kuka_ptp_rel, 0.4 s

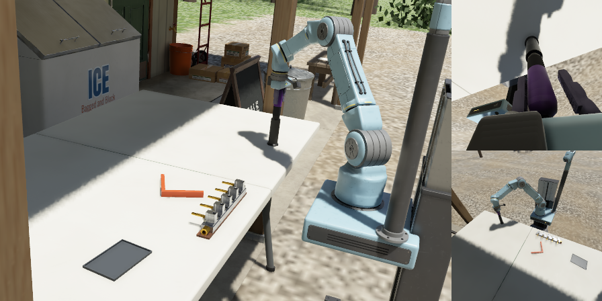R joints 48 36 4 84 -22 71 -51, 464 -404 192, 0 0 -100, -20 -98 0, 47. Torso joints 456. Base. Camera -20 1524 720, 31 -88 -36, -93 -36 9

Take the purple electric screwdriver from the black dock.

PTP_REL {A1 0.01, A2 0.03, A3 0.01, A4 -0.06, A5 -0.01, A6 0.06, A7 -0.03}
GRIP(0.0)
